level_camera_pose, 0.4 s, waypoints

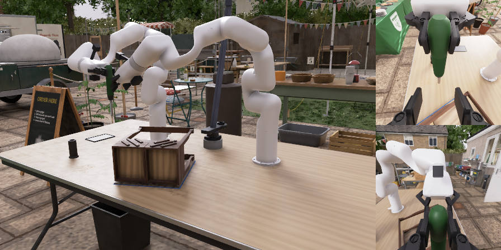R -350 116 1502, 73 13 -67, -68 0 -73, 29. L -286 171 1443, -59 62 52, 66 0 75, 58. Camera 544, -1 23 97, 100 3 0
R412529626573513433432500427029 L429543611441562552566500575058

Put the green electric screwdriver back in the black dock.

R393536638560512421421500439000 L437539604441562553567500574058
